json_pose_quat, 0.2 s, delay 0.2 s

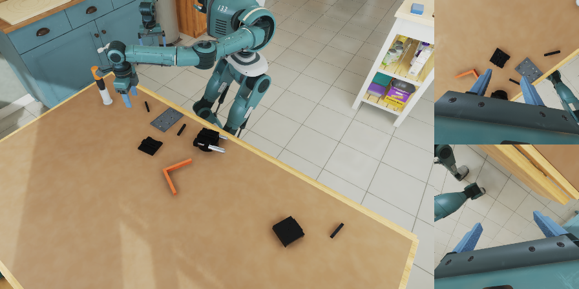R 350 -291 161, 0 0 -100, 94 -34 0, 110. L 624 185 265, 0 1 -100, -61 -79 0, 62. Base. Camera 768 1099 1019, -33 -55 -77, -86 51 0
{"right": {"position": [0.350, -0.291, 0.161], "rotation": [0.000, -0.819, -0.574, -0.002], "gripper": 0.110}, "left": {"position": [0.624, 0.185, 0.265], "rotation": [0.003, -0.947, 0.322, 0.003], "gripper": 0.062}, "base": [0.000, 0.000, 0.000]}

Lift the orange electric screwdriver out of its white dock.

{"right": {"position": [0.350, -0.289, 0.162], "rotation": [-0.001, -0.819, -0.574, 0.000]}, "left": {"position": [0.624, 0.188, 0.265], "rotation": [0.001, -0.947, 0.322, 0.001]}, "base": [0.012, -0.019, -0.080]}
